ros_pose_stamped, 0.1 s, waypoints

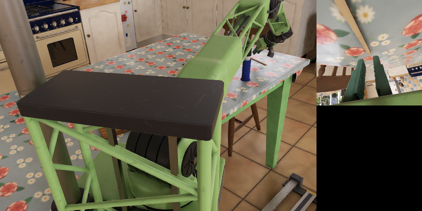R 1220 -181 47, 54 46 -71, -65 76 0, 18. Base. Camera -414 -175 633, 81 31 -50, 31 -95 -7
pose: {position: {x: 1.2201, y: -0.1814, z: 0.0475}, orientation: {x: -0.318, y: 0.868, z: 0.132, w: 0.359}}
gripper: {position: 0.0180}
base: {forward: 0.0000, left: 0.0000, turn_left: 0.000}

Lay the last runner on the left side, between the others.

pose: {position: {x: 1.2203, y: -0.1829, z: 0.0398}, orientation: {x: -0.318, y: 0.868, z: 0.132, w: 0.359}}
base: {forward: 0.0000, left: -0.0001, turn_left: 0.000}
